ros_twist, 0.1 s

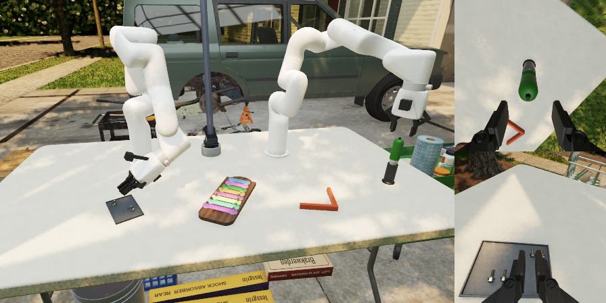R 393 -353 832, 31 -81 -50, -90 -42 12, 14. L 424 694 999, 0 0 -100, 87 50 0, 60. Camera 1308 -144 1360, -90 16 -41, 17 99 0

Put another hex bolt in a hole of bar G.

right_twist: {linear: {x: -0.003, y: -0.063, z: -0.066}, angular: {x: -0.05, y: -0.41, z: -0.17}}
right_gripper: {position: 0.014}
left_twist: {linear: {x: 0.000, y: 0.000, z: 0.000}, angular: {x: 0.00, y: 0.00, z: 0.00}}
left_gripper: {position: 0.060}
